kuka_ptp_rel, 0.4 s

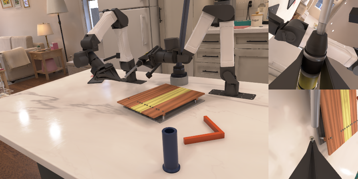R joints 0 8 116 56 42 10, 311 -167 99, 0 74 -67, 16 66 73, 2. L joints 74 3 149 -59 66 -69, 152 -140 156, -14 -99 -4, 37 -9 93, 31. Camera 1110 585 411, -73 -60 -32, -61 79 -10

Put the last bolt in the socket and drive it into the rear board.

R: PTP_REL {A1 -0.48, A2 -3.07, A3 2.87, A4 -0.73, A5 -0.91, A6 1.87}
R: GRIP(0.0)
L: PTP_REL {A1 0.43, A2 1.53, A3 0.00, A4 -1.85, A5 -0.92, A6 -0.65}
L: GRIP(26.5)
